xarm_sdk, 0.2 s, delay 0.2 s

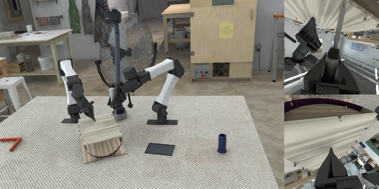R 284 -67 129, 21 59 -78, -68 66 31, 0. L 297 51 231, 67 -69 -28, 72 69 0, 29. Camera 1657 535 852, -91 -20 -37, -18 98 -8
right.set_servo_cartesian([284.2, -67.1, 128.5, 158.1, 32.8, -146.2])
right.set_gripper_position(0)
left.set_servo_cartesian([297.4, 51.2, 230.9, 179.8, 74.0, 133.6])
left.set_gripper_position(334)

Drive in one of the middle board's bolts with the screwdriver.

right.set_servo_cartesian([284.4, -67.3, 128.7, 158.0, 32.9, -146.2])
left.set_servo_cartesian([296.8, 51.6, 231.0, 179.8, 74.1, 133.6])
left.set_gripper_position(220)
